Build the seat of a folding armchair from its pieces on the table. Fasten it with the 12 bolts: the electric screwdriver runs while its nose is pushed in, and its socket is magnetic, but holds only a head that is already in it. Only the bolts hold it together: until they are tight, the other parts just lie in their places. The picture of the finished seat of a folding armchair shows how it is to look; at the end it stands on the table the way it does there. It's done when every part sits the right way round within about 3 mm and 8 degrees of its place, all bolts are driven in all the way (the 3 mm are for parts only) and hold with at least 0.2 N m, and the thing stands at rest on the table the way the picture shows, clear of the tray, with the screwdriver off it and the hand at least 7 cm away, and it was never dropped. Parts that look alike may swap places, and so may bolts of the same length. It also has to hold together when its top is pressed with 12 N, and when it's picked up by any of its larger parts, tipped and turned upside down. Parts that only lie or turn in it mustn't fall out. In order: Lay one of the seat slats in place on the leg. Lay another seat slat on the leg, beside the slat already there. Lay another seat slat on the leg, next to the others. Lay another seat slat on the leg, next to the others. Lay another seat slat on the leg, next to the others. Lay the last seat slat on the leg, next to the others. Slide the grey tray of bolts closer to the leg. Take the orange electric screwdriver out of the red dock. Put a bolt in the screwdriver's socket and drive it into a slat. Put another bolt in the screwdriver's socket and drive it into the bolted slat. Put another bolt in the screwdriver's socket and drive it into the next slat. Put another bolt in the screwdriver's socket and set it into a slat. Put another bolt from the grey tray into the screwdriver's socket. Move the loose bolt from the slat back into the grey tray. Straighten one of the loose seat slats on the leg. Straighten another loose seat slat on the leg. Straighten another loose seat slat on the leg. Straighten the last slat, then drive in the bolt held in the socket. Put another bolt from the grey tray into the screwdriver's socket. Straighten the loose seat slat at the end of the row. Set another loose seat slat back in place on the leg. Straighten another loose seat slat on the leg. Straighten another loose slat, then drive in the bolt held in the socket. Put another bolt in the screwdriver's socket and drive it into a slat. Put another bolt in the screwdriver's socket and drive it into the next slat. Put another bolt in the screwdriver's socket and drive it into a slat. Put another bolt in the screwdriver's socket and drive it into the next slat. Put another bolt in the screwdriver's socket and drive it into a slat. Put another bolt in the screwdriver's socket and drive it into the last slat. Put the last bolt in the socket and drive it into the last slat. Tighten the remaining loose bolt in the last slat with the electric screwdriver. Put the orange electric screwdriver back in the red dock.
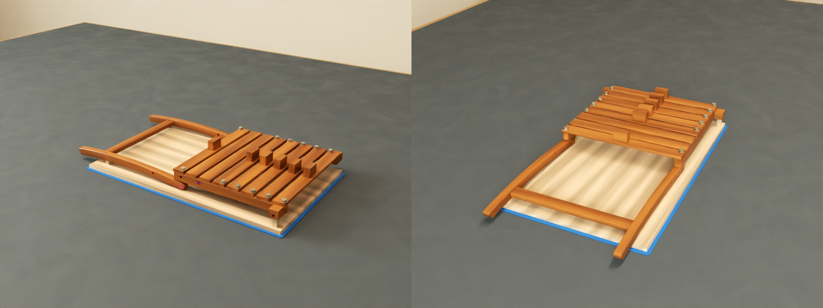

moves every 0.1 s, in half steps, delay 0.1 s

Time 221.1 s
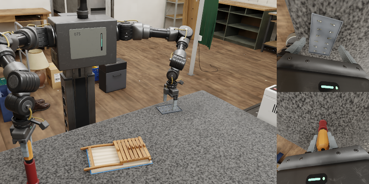C527 R401665448499600500504500400031e366574494 L560696612500600500538500408110e578594661

hold
hold
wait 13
L500498500500502500460
R500488504 L498496496500508500460
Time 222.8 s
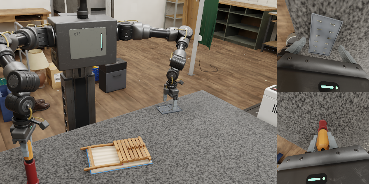C527 R401665448499600499504499400031e365574494 L560696612500600500538500408110e578594661

R500474504 L495494487500516500460
R500444504 L489486471500530500460
R500418502 L481478454500546500460
R498400500 L474470439500560500460
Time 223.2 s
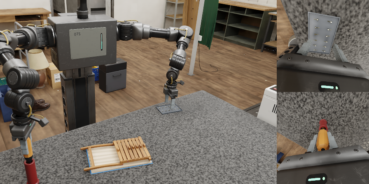C527 R401660449499600500504500400031e365571494 L559695610500600500528500404064e579594658

R498396498 L469466431500570500460
R498398498 L465464426500574500500
R502408500 L465466428500574500500
R513430513500502500500e510454517 L467468430500574500500
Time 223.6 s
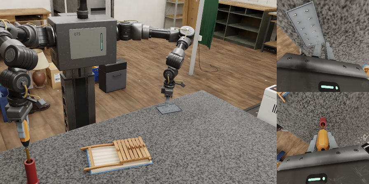C527 R401638449500600500504500400031e366557498 L553688594500600500476500403009e578590640

R527456529500504500500 L469470431500576500500
R545480549500506500500e503474512 L469468429498576500500
R560494562500508500500 L469468427500576500500e478470423
R571502575500508500500e511478509 L467468424500574500500
